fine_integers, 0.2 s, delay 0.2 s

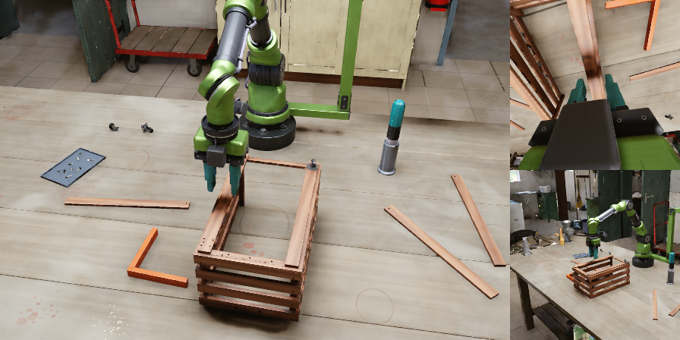R 468 -20 183, 0 -2 -100, -4 -100 2, 38. Camera 1207 175 805, -78 -14 -61, -16 99 -1
46761,-2002,18348,31257,-665,-8,3755

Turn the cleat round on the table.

46857,-1985,17548,31262,-680,24,3755
